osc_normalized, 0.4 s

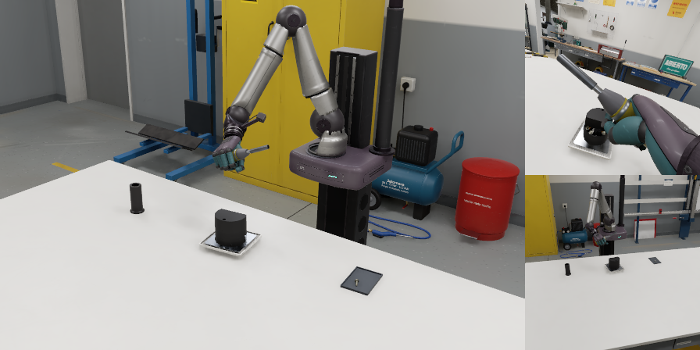R 424 -101 179, 25 47 -85, 94 8 32, 0, tips 35 61 104, 20 34 74, 5 36 75, -9 28 70, -20 28 70. Base. Camera 1727 956 880, -74 -55 -38, -60 80 1

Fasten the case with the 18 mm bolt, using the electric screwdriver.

[0.139, 0.002, -0.030, 0.019, 0.039, -0.114, 1.00, 0.000, 0.000, 0.000, 0.000, 0.000, 0.000, 0.000, 0.000, 0.000, 0.000, 0.000, 0.000, 0.000, 0.000, 0.000, 0.000, 0.000, 0.000]
